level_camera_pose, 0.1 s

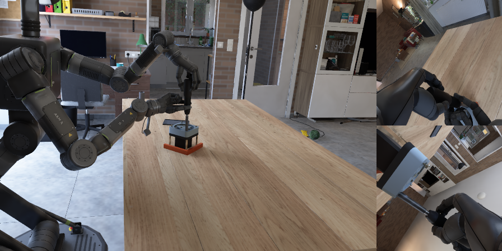R 18 324 1270, 100 -7 -4, 4 -2 100, 18, tips 14 29 124, 23 62 125, 6 63 124, -10 43 56, -22 42 51. L 13 246 1264, 8 100 5, -95 6 31, 25, tips 19 -24 124, 22 -63 125, 6 -65 124, -10 -43 56, -22 -42 51. Base. Camera 536, 2 31 95, 100 -5 0
R504581568600493496504498600018t500500500i500500500m500500500r500500500l500500500 L503561566508600505405506531025t500500500i500500500m500500500r500500500l500500500 B500500500

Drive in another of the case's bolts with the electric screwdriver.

R503582568600493496504498600003t506531487i498483493m499486494 L504562566508600505405506531010t497466488i499513495m500515494
